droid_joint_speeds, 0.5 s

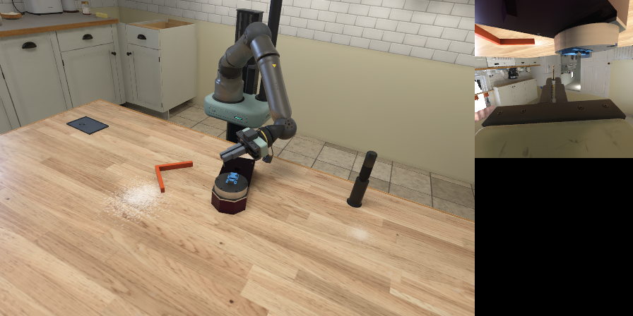R joints -43 54 5 81 -90 74 -50, 647 324 136, 81 -52 -26, 53 85 -4, 6. Torso joints 432. Base. Camera 1330 682 617, -77 -36 -53, -47 88 8

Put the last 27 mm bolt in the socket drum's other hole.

[-0.19, 0.42, -0.03, -0.65, -0.12, 0.23, -0.19, 1.00, 0.003, 0.000, 0.000, 0.000]
